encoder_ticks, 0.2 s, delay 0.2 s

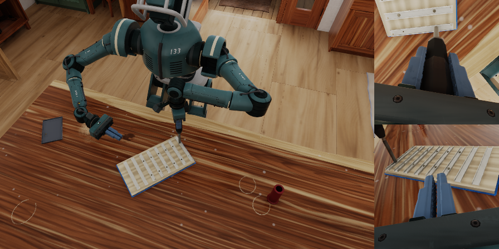R joints 34 59 -57 104 -33 40 -94, 430 -110 83, 17 97 -18, 98 -17 1, 4. L joints 95 46 -84 129 -81 95 24, 331 141 168, 1 0 -100, -87 -50 -1, 28. Torso joints 307. Base. Camera 978 407 1072, -57 -20 -80, -32 95 -1
2434,2717,1401,3229,1670,2499,981,4,3130,2566,1095,3518,1126,3133,2325,28,307,0,0,2048

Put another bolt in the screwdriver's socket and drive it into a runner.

2446,2735,1398,3225,1672,2513,968,9,3123,2569,1091,3516,1122,3127,2319,0,305,0,0,2048
